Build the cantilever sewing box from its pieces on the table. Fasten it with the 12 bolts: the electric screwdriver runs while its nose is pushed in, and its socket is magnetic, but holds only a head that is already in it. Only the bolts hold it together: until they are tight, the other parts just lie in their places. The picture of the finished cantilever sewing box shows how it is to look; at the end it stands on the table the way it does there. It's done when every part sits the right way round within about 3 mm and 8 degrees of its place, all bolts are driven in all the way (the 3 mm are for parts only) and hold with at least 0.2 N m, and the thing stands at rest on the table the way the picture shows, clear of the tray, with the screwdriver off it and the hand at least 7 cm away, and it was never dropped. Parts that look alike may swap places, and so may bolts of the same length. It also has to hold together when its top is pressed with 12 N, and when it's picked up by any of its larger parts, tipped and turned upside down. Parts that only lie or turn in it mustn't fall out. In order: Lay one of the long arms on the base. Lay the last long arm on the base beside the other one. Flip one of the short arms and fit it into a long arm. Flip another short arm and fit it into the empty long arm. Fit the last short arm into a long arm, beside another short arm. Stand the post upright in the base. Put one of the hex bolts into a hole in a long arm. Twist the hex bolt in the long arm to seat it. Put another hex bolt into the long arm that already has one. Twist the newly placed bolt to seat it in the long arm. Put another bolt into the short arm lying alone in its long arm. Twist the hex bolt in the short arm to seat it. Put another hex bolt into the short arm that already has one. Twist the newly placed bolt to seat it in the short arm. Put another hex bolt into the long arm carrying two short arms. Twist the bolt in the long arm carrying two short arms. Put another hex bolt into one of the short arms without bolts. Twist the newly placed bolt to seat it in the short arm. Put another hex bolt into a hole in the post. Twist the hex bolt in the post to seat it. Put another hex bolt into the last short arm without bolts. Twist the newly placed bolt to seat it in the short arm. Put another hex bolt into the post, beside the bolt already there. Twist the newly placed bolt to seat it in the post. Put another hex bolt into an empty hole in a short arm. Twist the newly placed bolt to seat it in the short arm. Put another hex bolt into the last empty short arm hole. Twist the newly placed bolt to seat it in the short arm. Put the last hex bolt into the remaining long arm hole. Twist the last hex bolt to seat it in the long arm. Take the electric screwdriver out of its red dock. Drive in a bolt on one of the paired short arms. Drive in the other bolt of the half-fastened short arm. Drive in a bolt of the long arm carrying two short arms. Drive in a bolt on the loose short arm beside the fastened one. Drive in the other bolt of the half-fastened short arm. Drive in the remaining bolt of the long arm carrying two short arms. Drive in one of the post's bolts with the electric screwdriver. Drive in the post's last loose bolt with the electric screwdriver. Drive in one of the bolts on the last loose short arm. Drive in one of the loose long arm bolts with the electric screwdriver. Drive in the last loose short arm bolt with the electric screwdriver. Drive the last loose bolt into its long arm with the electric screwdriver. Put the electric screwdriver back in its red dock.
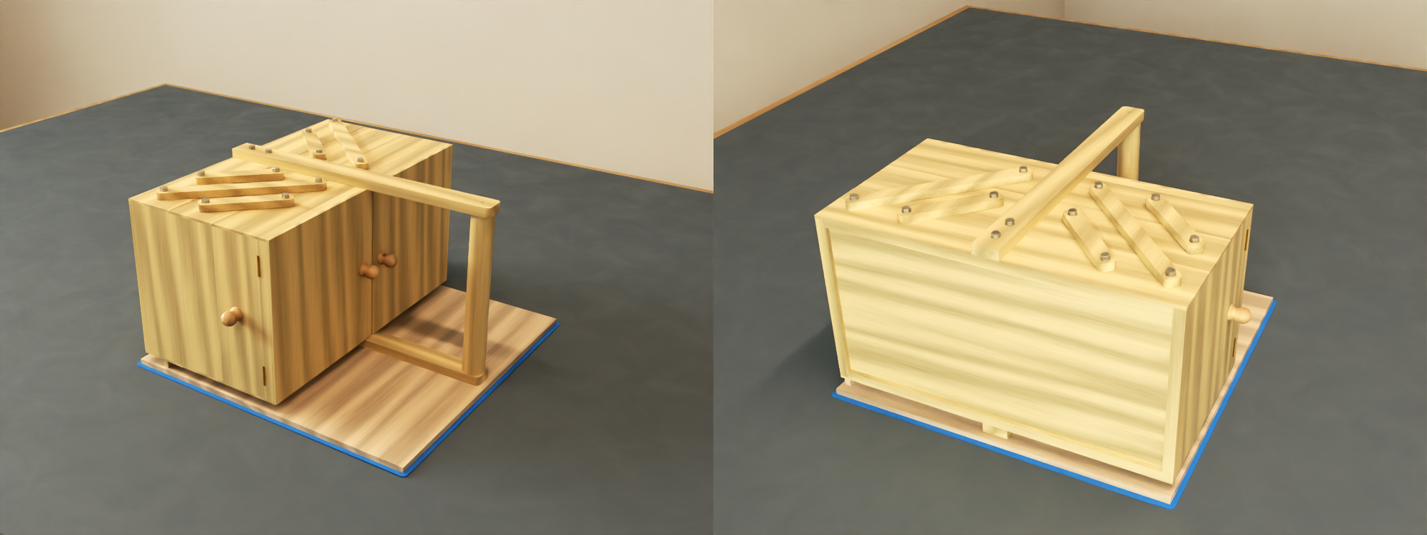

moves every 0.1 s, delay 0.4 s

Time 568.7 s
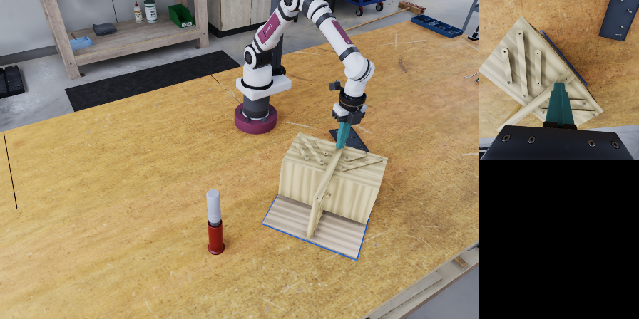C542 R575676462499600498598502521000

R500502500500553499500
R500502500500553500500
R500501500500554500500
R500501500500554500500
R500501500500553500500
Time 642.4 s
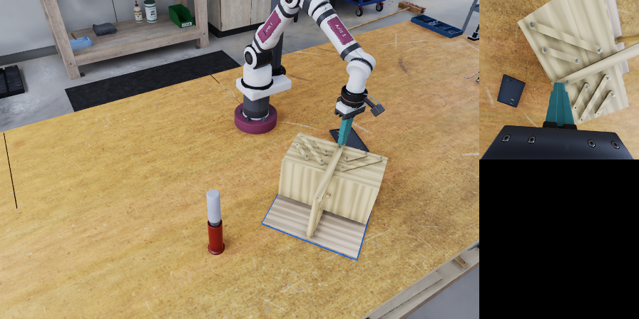C542 R577676467500600502416501445000

R500502500500458500500
R500502500500449500500
R500502500500447500500
R500502500501446500500
R500502500501447500500
R500502500500447500500
R500502500500447500500
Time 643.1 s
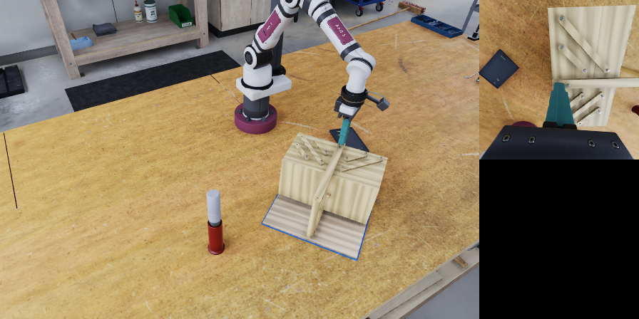C542 R577676467499600501455501411000

R500502500501447500500
R500502500501447500500
R500502500500447500500
R500502500500446500500
R500502501500447500500
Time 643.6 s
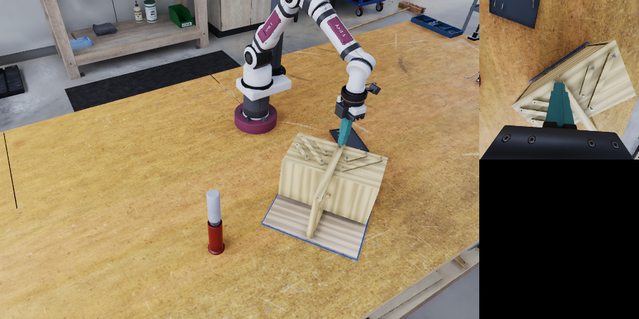C542 R577676467498600500543501410000

R499502501500447500500
R499502500501446500500
R500502500501450501500
R500501500500469501500
hold
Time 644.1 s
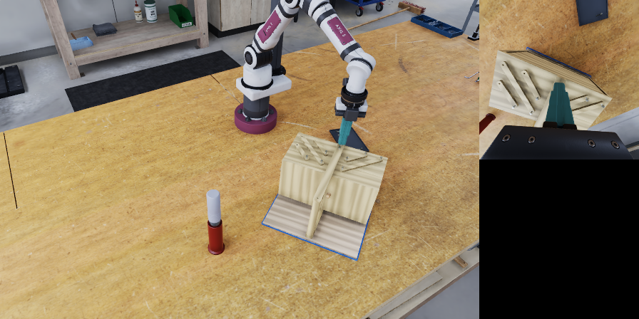C542 R578676467499600498600501498000

hold
hold
hold
hold
hold
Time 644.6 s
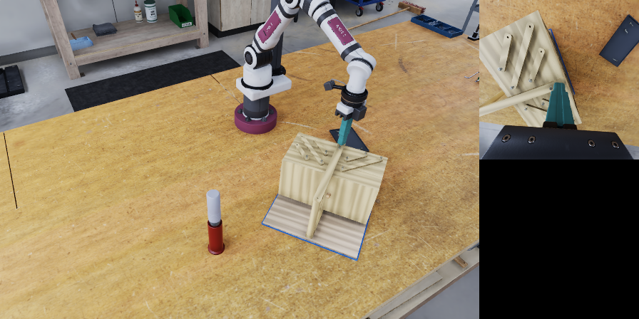C542 R578676467500600498579501562000

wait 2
R500502500500502500500
R500502500500520500500
R500502500500541500500
R500502500500551500500
R500502501500554500500
R500502501500554500500
R500502500500554500500
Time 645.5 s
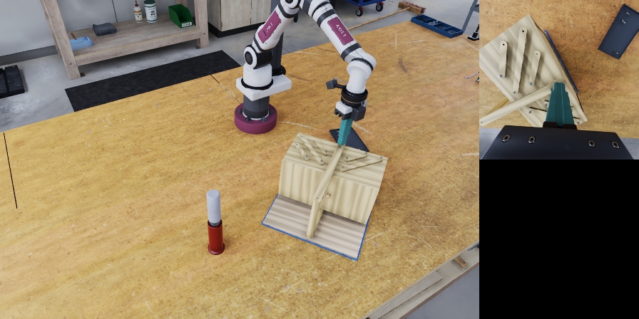C542 R578676467499600498590501544000

R500502500500554499500
R500502500500553500500
R500502500500553500500
R500502500500554500500
R500502500500554500500
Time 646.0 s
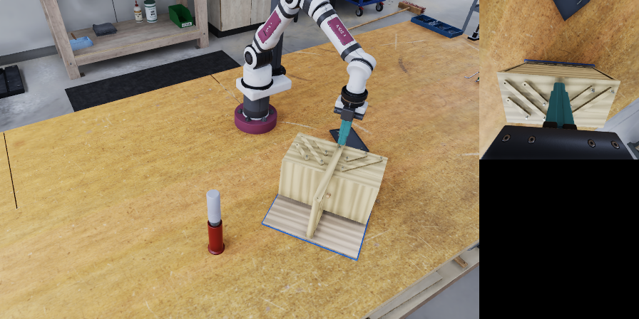C542 R577676466498600500585501447000

R500502500500553500500
R500502500499554500500
R500501500499554500500
R500501500500553500500
R500501500500554500500
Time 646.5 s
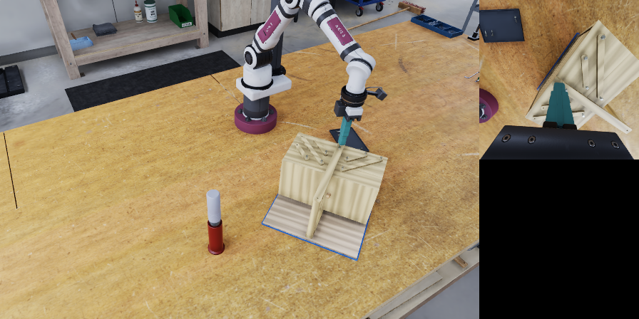C542 R577676467499600501500501400000

R500501500500554500500
R500501500500554500500
R500502500500554500500
R500502500500553500500
R500502500500553500500
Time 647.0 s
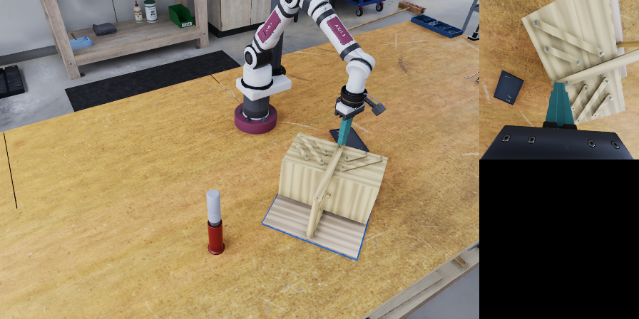C542 R576676467500600502420501439000

R500502500500553501500
R500502500500554501500
R500502500500554500500
R500502500500554500500
R500501500500553500500
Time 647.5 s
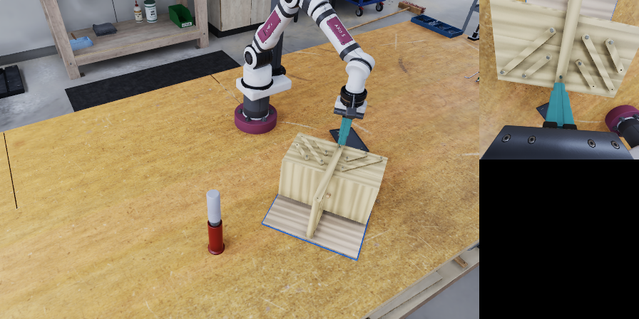C542 R577676468502600501407502535000

R500501500500553500500
R500501500500551500500
R500501500500533500500
R500501501500512500500
hold
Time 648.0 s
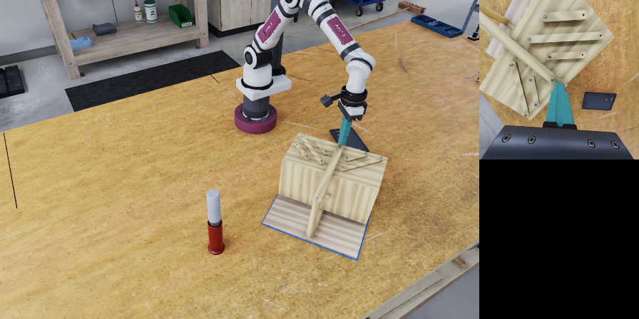C542 R578676467502600499491501600000

hold
hold
hold
hold
hold
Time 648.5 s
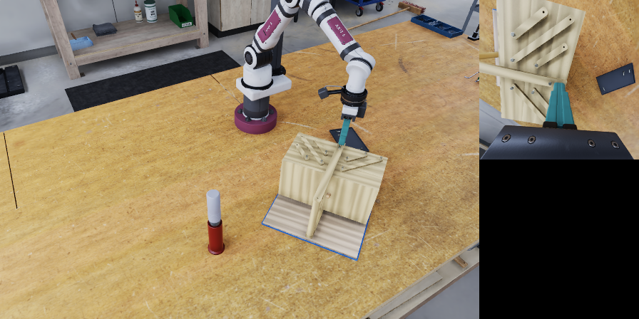C542 R578676467501600498531501595000

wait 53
R500499501
R502493504500499498500
R506488509501498495500
R511493515503497491500
R515502521504496487514
R516507524505496484508
R516510527505497483500
R517514532505498483500
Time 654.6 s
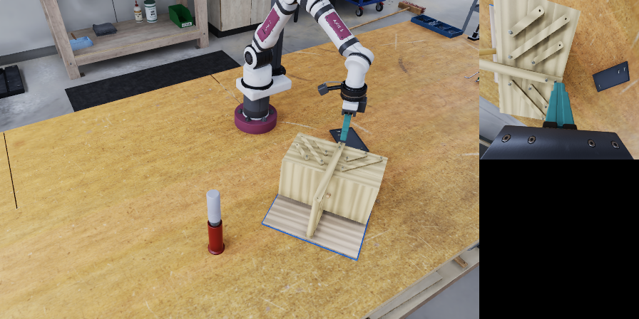C542 R580673470507600499529499596000

R517518535504498484507
R516520537503497486500
R515522539501497489500
R514523540499497493500
R511525540498495496500
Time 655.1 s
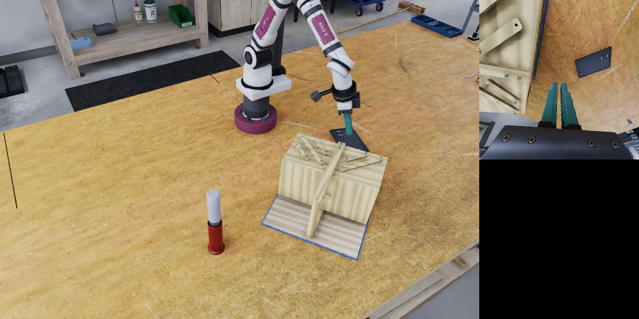C542 R588679486535593508521484596006

R508526540496493499500
R506527540494492501500
R504528538493490504500
R501529536492489506500
R500528533491488507500
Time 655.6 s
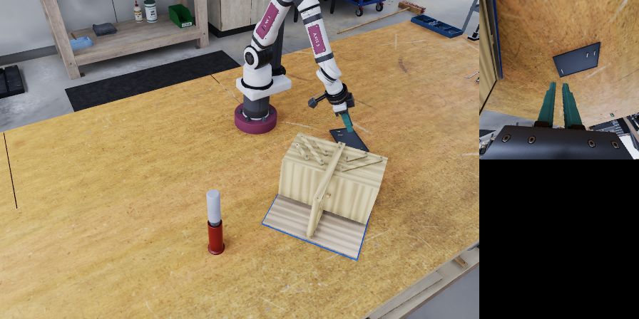C542 R596692507547588510511483598013

R499528528492488508500
R498529522495490508500
R498527515498492507500
R498517508500496504500
R499508502
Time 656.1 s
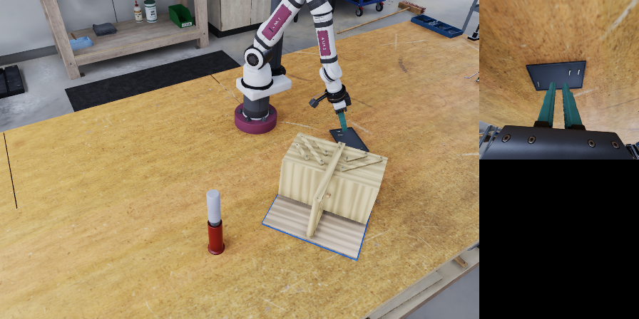C542 R597706525538592504495497600013

hold
hold
hold
hold
hold
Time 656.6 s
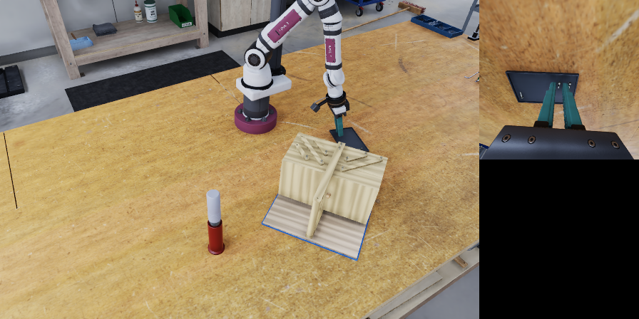C542 R596717532528596504484501599013

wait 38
R501501500
R501504500
R501505500
R500505500
hold
R500501500
hold
R500501500500500500487
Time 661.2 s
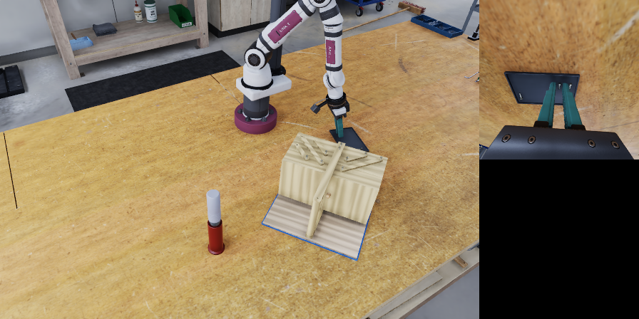C542 R597718532529596504484501599013

hold
hold
hold
hold
hold
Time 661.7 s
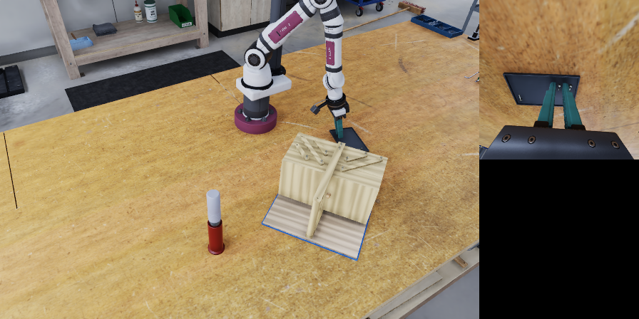C542 R597719532529596504484501599012

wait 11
R501498500
R501494500
R500485500499500498500
R500474499498500496500
R502462495495500493500
R503453490492499490500
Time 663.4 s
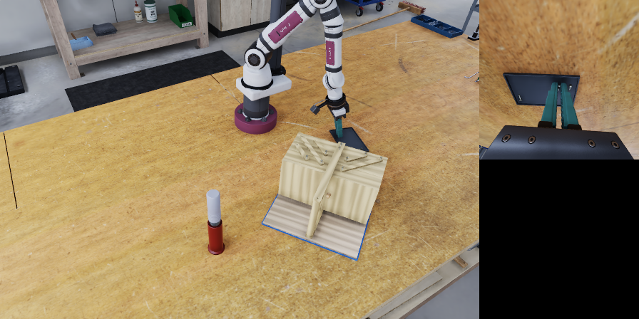C542 R597719532529596504484501599006

R505450483488498489500
R506451476483497491500
R505454467477495495500
R503456459472494500500
R499461454471497506500
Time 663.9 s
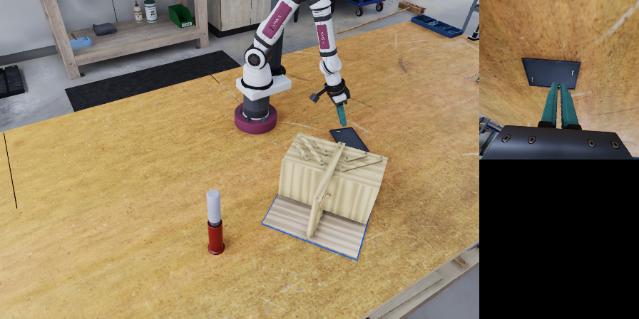C542 R597705530537593498484508598006

R493466451472499511500
R487471451474501515500
R481476452476504518500
R476482454480506522500
R472487457483507524500
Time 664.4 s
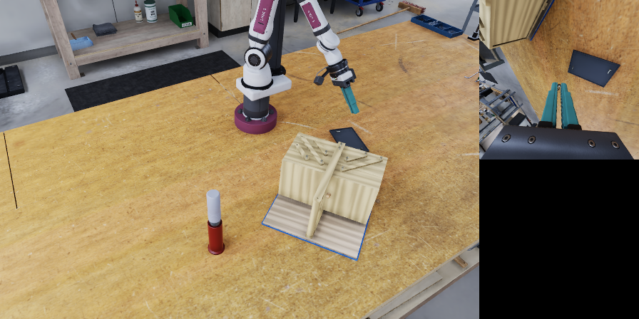C542 R599680514547582468477546586006

R468491462487508525500
R466493467490509526500
R464495471493510527500
R463497476496511527500
R462500481499512526500
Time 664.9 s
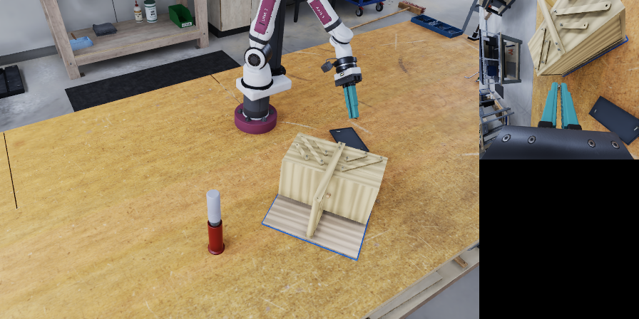C542 R590668489519573435460567563006

R463502485501512526500
R463504489504513526500
R464505492506514524500
R465508496508515522500
R466510500509514521500
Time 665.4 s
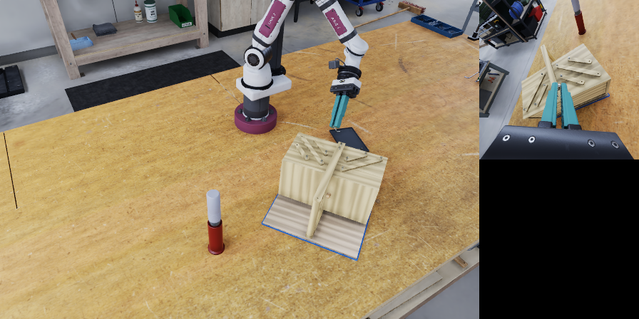C542 R569666472469562428441547566006

R473512502508511516500
R482515502506507511500
R490515501504504506500
R497512501
R500507501500500500500
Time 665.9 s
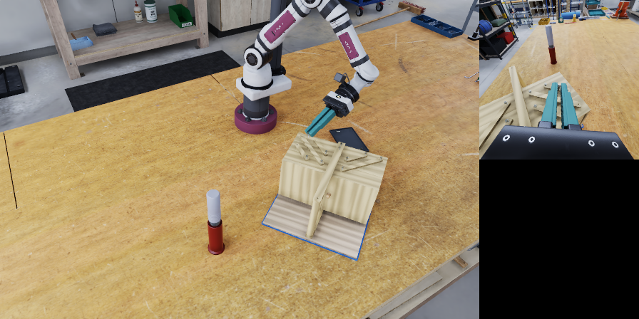C542 R550669468429547448447512584006

hold
hold
hold
hold
hold
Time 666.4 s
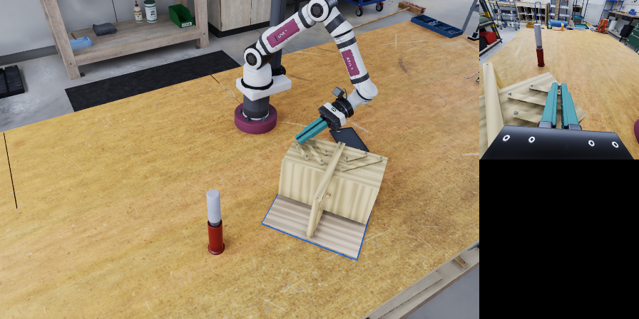C542 R545676468420542456452502588006

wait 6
R500500500500500501500
R500501501500500502500
hold
R500501500
R500501500
R500501500
hold
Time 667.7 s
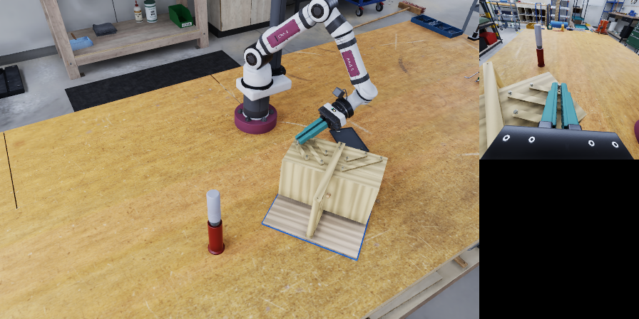C542 R545676469420541456452501588006

R500501500
R500502500
R500502500
R500502500
R500502500
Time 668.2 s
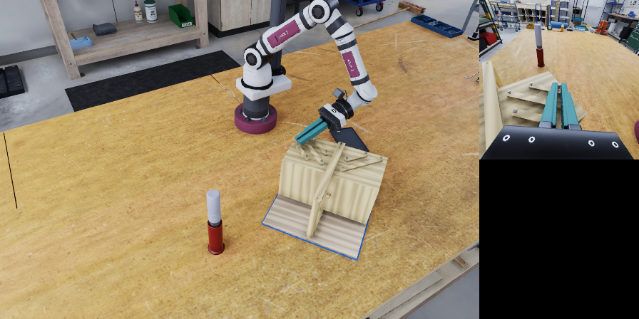C542 R545677469420541456452501588006

hold
hold
hold
hold
hold
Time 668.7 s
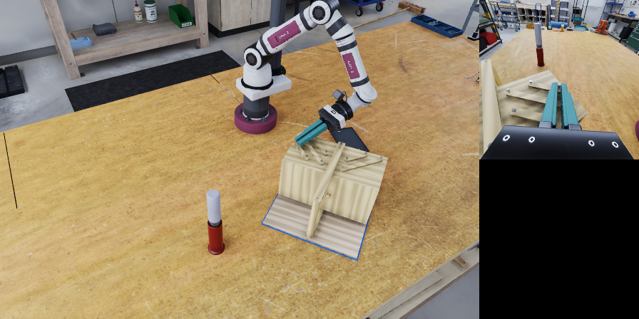C542 R545678469420541456452501588006

hold
hold
hold
hold
hold
R500500500500500500515
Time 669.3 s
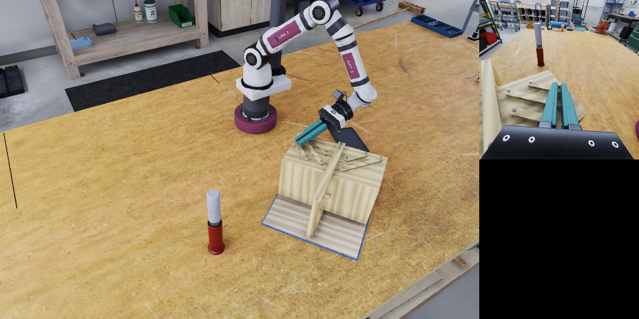C542 R545678469420541456452501588006

R500500500500500500507
hold
hold
hold
hold
R500496500499500499500
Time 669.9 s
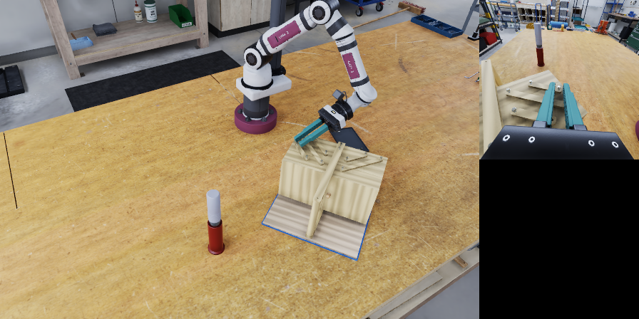C542 R545678469420541456452501588020

R500488500498501497500
R499485500496506492500
R499488500492512485500
R500492499488517479495
R500495498487520476500
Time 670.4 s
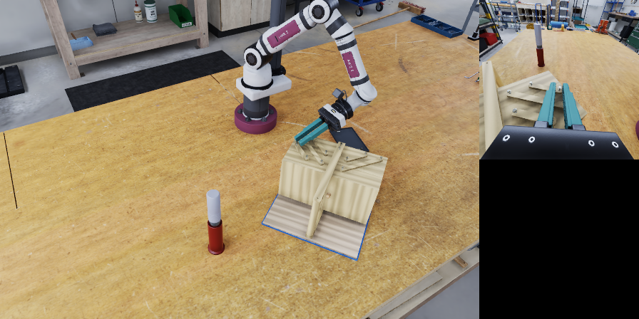C542 R545676469420541456452503588013

R499496499487522476500
R500497499487524476500
R500498498488525477494
R499498498489526478500
R499499499489527479500
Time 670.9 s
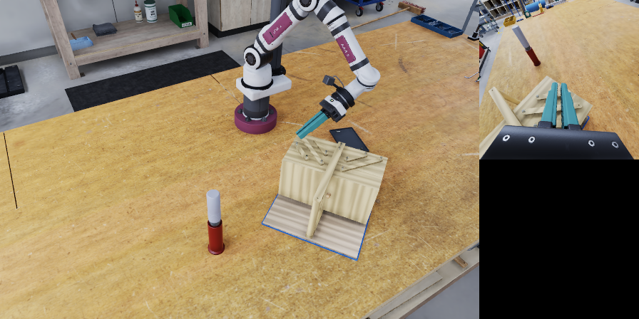C542 R545671468426559466480528594006

R500499499489528479500
R500499498490529480500
R499500498491530481500
R499501499492531481500
R499502499493532481500
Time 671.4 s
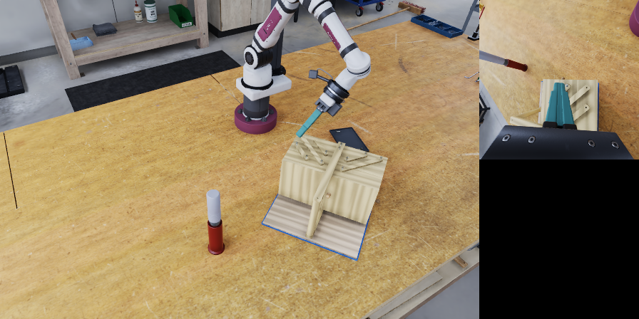C542 R545670467445582482541545580000

R499503499495533483500
R499503499496534483500
R500504498496534484500
R500505498498532486500
R499508499500526489500
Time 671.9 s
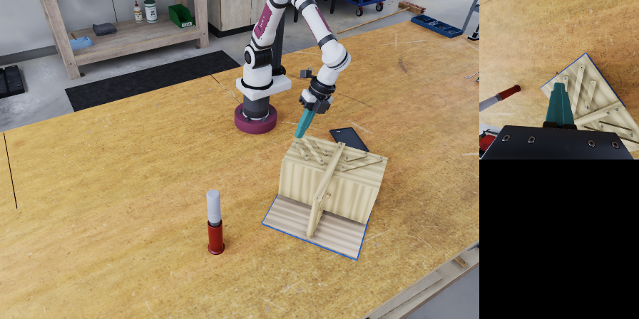C542 R544670466472596492590529532000

R499510499501518493500
R500509500502510497500
hold
R500501500
hold
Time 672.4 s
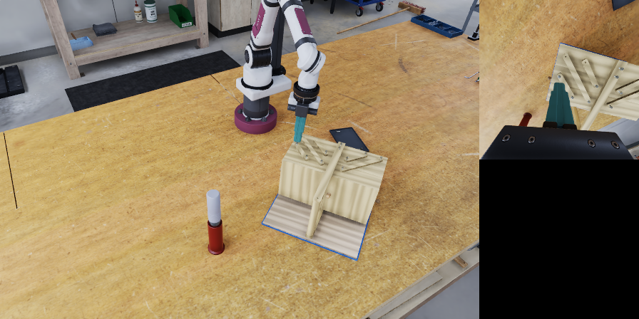C542 R543673464497600498595502470000

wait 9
R501501505
R502502511
R501503510
R501503505
R501503501
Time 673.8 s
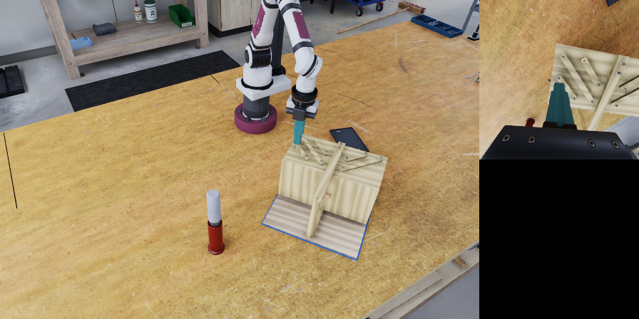C542 R543675464498600499593501464000

R500503500
hold
R500502500
hold
R501501499
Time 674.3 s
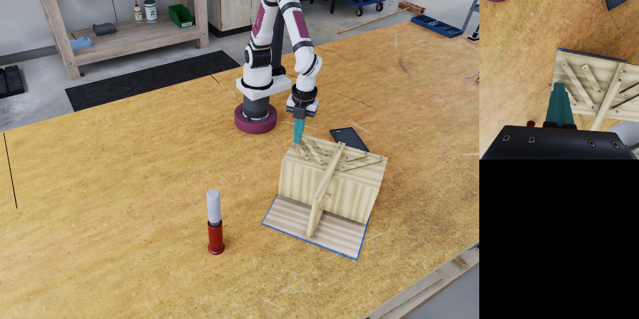C542 R544676468498600499593501464000

R502501499
hold
R501501500500484500500
R501501500500462500500
R500501500500451500500
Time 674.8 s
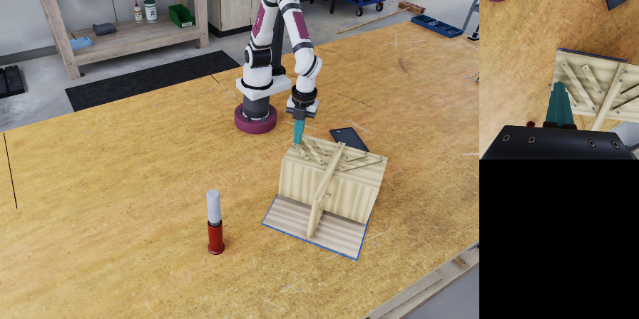C542 R544677468498600499593501464000

R500502500500448500500
R500502500500447500500
R500502500500446500500
R499502500500446500500
R499502500500447501500
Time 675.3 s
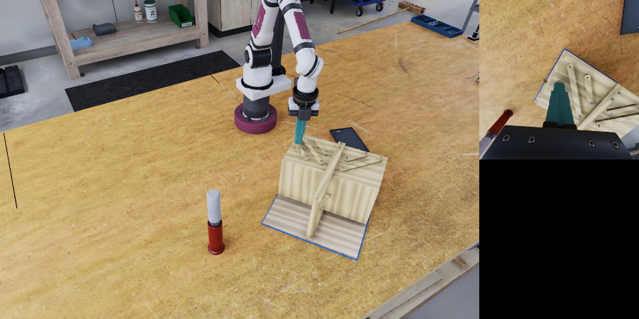C542 R545677468499600499600501500000

R500502500500447501500
R500502500500447500500
R500502500500447500500
R499502500500447500500
R499502500500447500500
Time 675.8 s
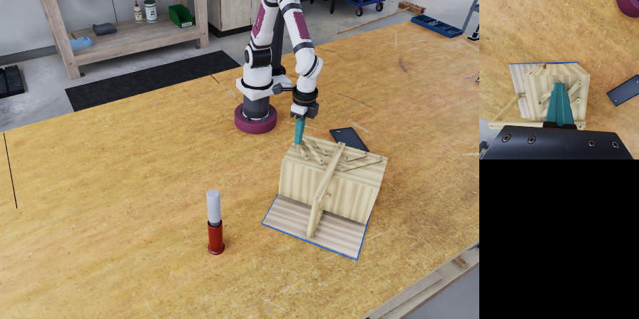C542 R545677468501600498544501590000

R500502500500447500500
R500502500500446500500
R500502500500447500500
R500502500500463500500
R500502500500484500500
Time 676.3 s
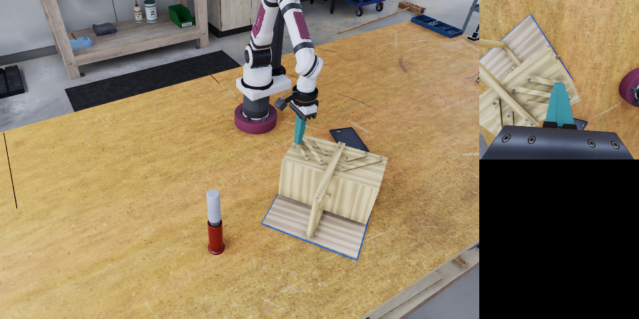C542 R544677469502600500448501585000

hold
hold
hold
hold
hold
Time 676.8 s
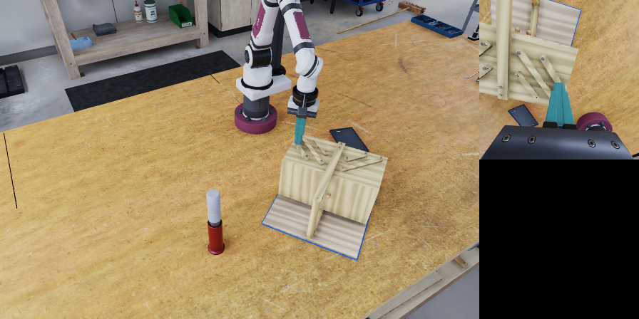C542 R544677469501600501404501528000

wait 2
R499501500500510500500
R499501500500532500500
R500502500500548500500
R500502500500553500500
R500502500500553500500
R500502500500553500500
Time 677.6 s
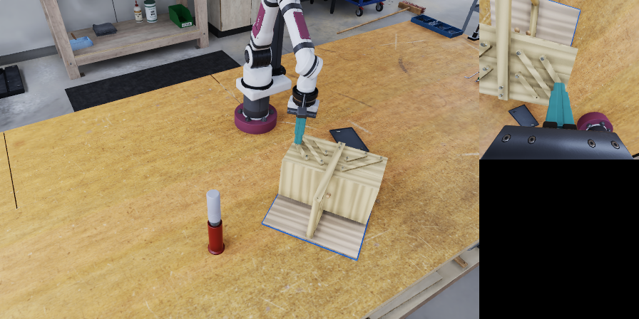C542 R544677469502600501404501530000

R500502500500553500500
R499501500500553500500
R499501500500554500500
R500501500501554500500
R500501500501553500500
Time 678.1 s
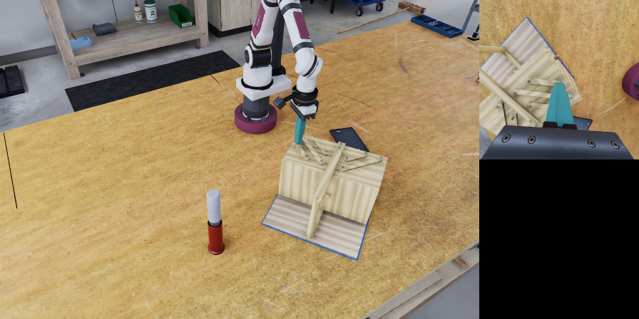C542 R545677469502600499474501596000

R500501500500553500500
R500501500500554500500
R500501500500553500500
R500501500500553500500
R500501500500554500500
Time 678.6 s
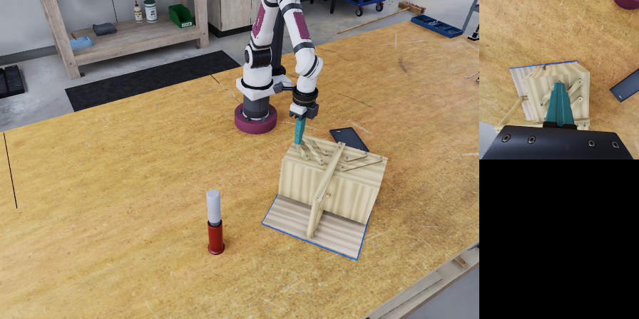C542 R545677468501600498568501573000

R500501500500554500500
R500501500500553500500
R500501500500553499500
R500501500500554499500
R500501500500554500500
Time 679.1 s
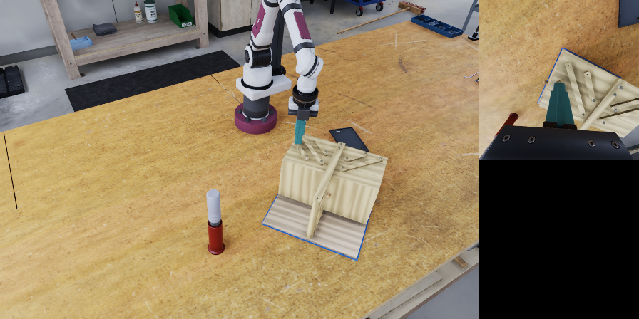C542 R545677467498600499598501481000

R500501500500553500500
R500501500500553500500
R500501500500553500500
R500501501500554500500
R500501501500553500500
